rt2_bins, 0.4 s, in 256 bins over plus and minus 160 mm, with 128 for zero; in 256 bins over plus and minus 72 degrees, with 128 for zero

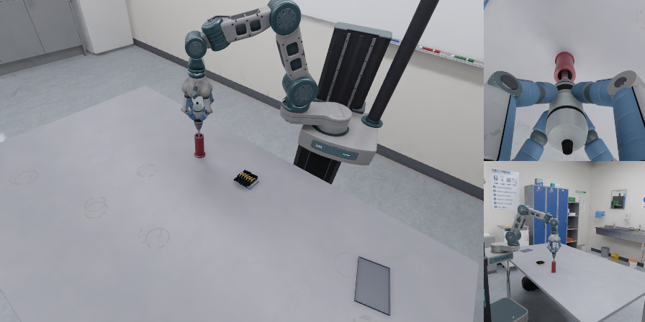R 322 -481 207, 1 0 -100, -36 -93 -1, 26, tips 0 -23 155, 24 0 154, 0 22 154, -23 0 154. Base. Camera 1090 -16 785, -70 -24 -67, -39 92 7

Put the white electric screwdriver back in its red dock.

0 128 128 104 128 128 128 237 128 128 128 128 128 128 128 128 128 128 129 128 128 128 128
